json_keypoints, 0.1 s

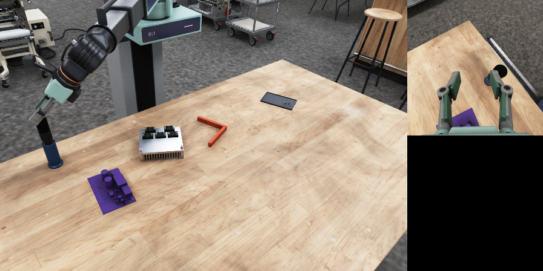R 530 -657 244, -35 -60 -72, -87 50 0, 54. Base. Camera 1345 -762 723, -60 52 -61, 63 78 4
{"arm": {"points": [571.3, -584.5, 329.9, 561.4, -675.4, 243.9, 497.7, -638.6, 243.7]}, "base": [0.0, 0.0, 0.000]}

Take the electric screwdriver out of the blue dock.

{"arm": {"points": [524.4, -611.7, 354.9, 533.5, -671.7, 245.0, 469.6, -635.2, 244.4]}, "base": [0.0, 0.3, 0.000]}
